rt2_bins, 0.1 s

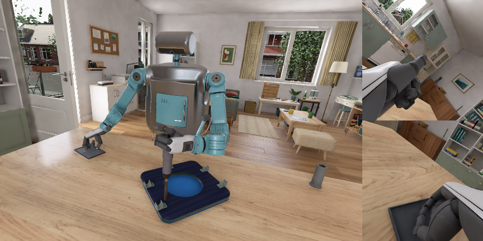R 423 -343 13, 25 6 -97, 35 -94 3, 0, tips 18 39 106, 19 52 108, 7 44 65. L 645 121 279, -1 -100 8, -100 0 -4, 0, tips 65 -95 80, 22 -33 64, 5 -30 62. Base. Camera 1108 356 497, -91 -27 -30, -31 95 7

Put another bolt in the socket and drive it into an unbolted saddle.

0 128 128 130 128 128 128 255 128 127 128 128 128 128 128 128 129 128 128 128 128 128 128 255 128 128 128 128 128 128 128 128 128 128 128 128
